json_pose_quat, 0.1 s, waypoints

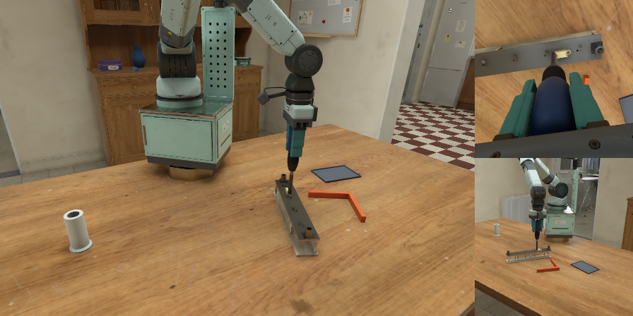R 177 366 189, 0 0 -100, -94 -33 0, 36. Camera 911 387 472, -89 -21 -40, -24 97 2
{"arm": {"position": [0.177, 0.366, 0.189], "rotation": [0.002, 0.816, -0.579, 0.000], "gripper": 0.036}}

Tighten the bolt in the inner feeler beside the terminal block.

{"arm": {"position": [0.178, 0.366, 0.192], "rotation": [0.002, 0.817, -0.576, -0.001], "gripper": 0.001}}
